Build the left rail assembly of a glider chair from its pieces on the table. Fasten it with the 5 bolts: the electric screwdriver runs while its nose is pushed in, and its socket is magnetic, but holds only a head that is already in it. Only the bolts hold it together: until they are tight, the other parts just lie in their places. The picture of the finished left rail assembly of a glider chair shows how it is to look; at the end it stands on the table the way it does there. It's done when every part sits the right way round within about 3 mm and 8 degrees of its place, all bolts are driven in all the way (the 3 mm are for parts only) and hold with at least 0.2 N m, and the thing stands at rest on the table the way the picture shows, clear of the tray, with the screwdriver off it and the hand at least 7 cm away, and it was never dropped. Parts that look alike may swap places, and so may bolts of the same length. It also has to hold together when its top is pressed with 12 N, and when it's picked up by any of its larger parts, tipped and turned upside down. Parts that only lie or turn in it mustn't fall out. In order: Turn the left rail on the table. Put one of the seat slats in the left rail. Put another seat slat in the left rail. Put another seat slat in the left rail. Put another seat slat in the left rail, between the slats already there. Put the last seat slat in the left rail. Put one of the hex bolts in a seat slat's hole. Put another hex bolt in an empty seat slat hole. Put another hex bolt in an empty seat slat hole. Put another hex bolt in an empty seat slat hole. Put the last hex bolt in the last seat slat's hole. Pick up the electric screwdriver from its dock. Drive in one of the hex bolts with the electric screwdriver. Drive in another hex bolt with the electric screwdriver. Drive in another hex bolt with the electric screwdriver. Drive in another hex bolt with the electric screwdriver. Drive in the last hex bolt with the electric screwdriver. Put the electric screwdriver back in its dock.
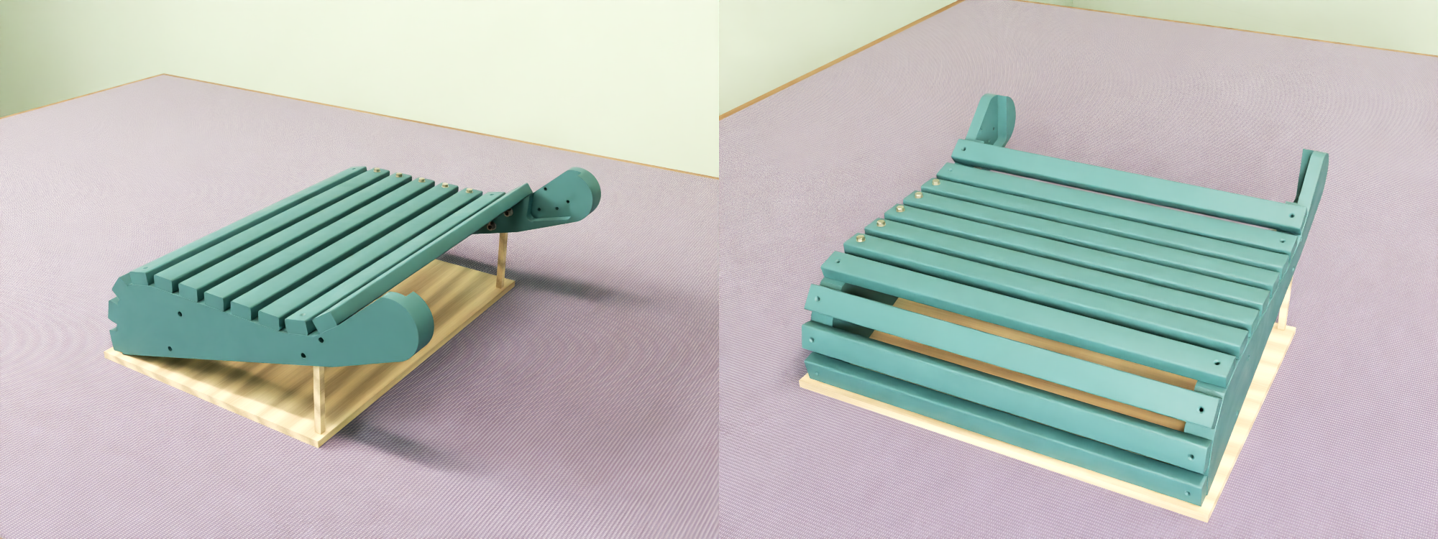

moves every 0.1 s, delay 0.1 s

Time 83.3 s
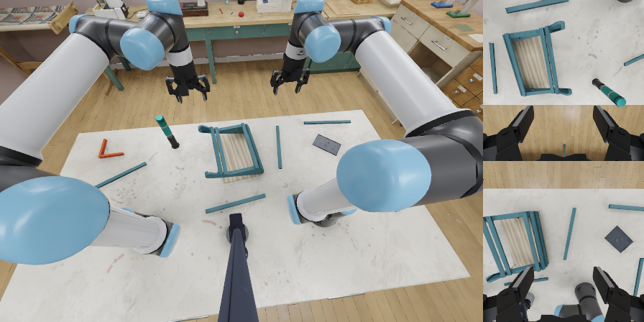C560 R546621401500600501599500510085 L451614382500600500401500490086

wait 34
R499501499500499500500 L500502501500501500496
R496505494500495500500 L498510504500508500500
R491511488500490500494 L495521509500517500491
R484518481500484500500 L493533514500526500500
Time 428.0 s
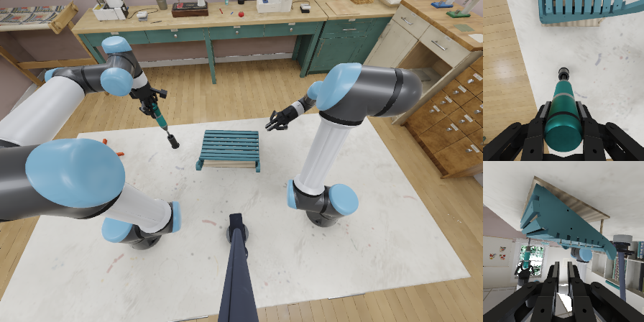C560 R537675401418537457551515415012 L397642398500600500496500400039

R543490510530489473500 L527464501
R543489512528487472500 L539479500
R544489512526486471500 L547491500
R541489509523485472500 L550498501
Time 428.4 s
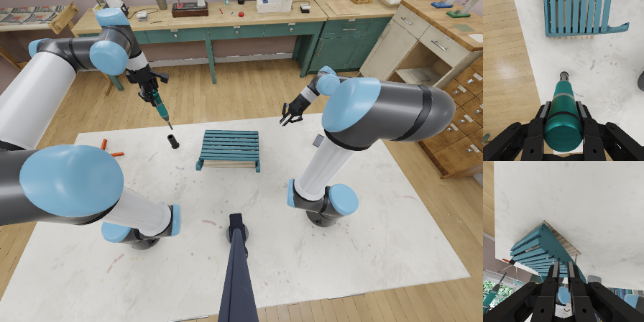C560 R557670406448581473572525435012 L408626398499600500496500400039

R538489507520486474500 L551499501
R533491506516488477500 L550498500
R526494505512490481500 L550498498
R518496504508492486500 L551499499
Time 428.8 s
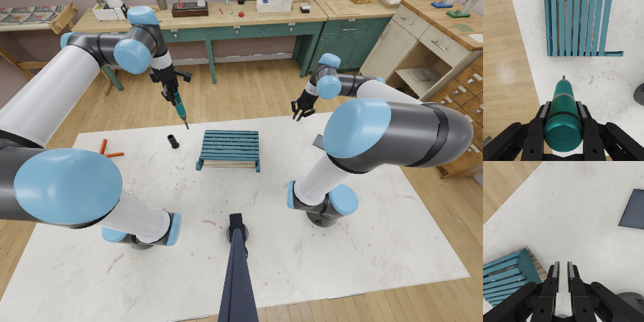C560 R573666410484599493589511456012 L430626398499600500496500400039

R512497503505495490500 L551499499
L552498499
L551498499
L551499499
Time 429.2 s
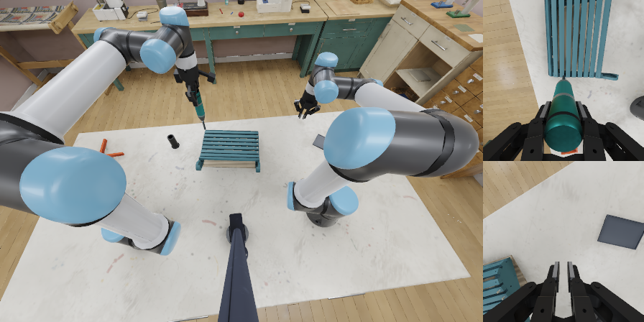C560 R579664411499600501593501464012 L452626397499600500496500400039

L551499500
L551499501
L551500500
L552499499
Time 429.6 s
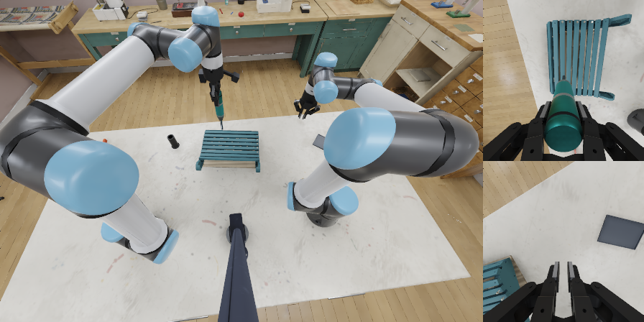C560 R579664411500600501593500464012 L475626397499600500496500400039

L551498499
L551499500
L550500500
L547501500
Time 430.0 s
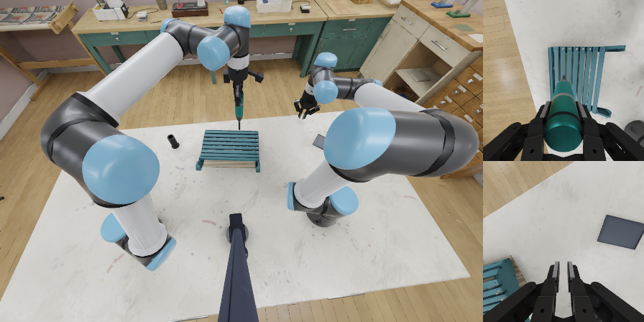C560 R579664411500600501593500464012 L498626396499600500496500400039

L539505500
L527515500
L515521500
L506519500
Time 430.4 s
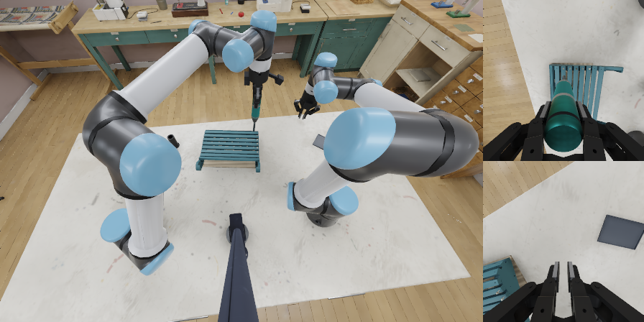C560 R579664411500600501593500464012 L515629396499600500496500400039

L501512500
L499504500
hold
hold
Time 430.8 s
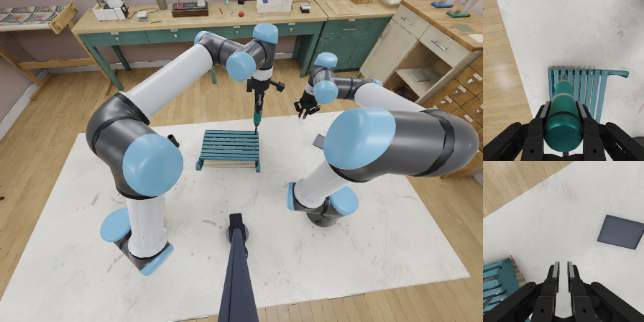C560 R579664411500600501593501464012 L517636396500600500496500400039

hold
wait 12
L501499500
L503500500
L504501500
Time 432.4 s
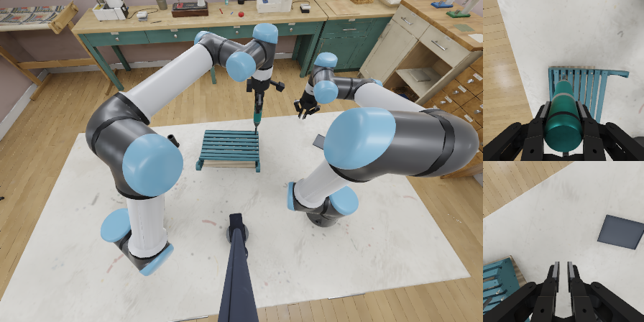C560 R579664411500600501593501464012 L517636396500600500496500400039

L503501501
L503501501
L503501500
L503501500
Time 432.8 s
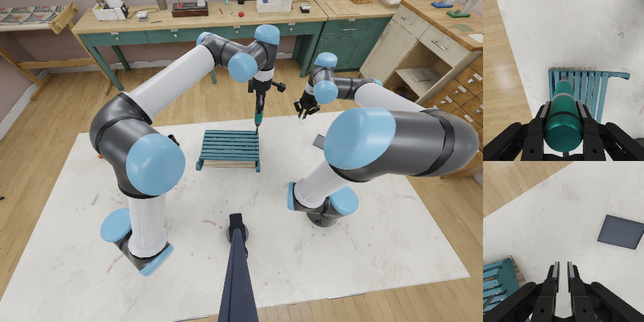C560 R579664411500600501593501464012 L518637396500600500496500400039

hold
L501500500
L500500500
L500501500
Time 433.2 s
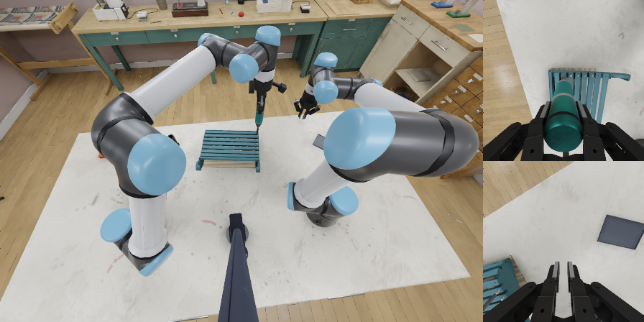C560 R579664411500600501593501464012 L519638396500600500496500400039

hold
L500500500
L500500500
L500500500
